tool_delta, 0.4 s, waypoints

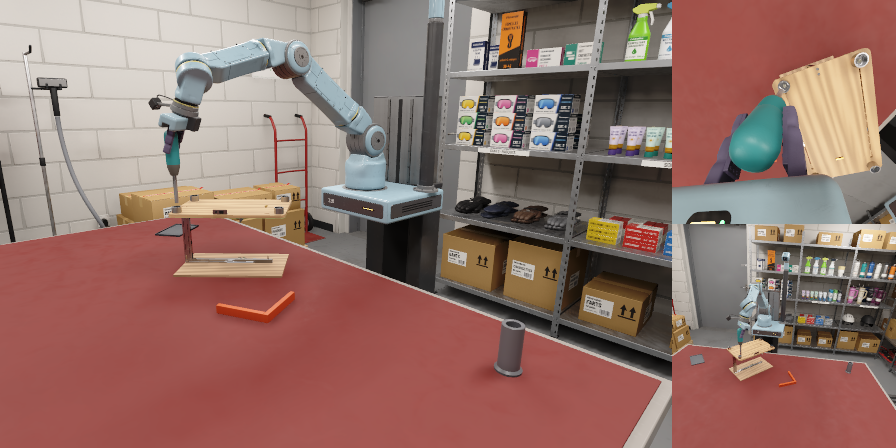R -419 102 1150, -34 94 5, 13 0 99, 34. Base. Camera 450, 0 26 97, 100 -1 0

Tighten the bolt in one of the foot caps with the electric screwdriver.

R503509503505498501466 B500501500
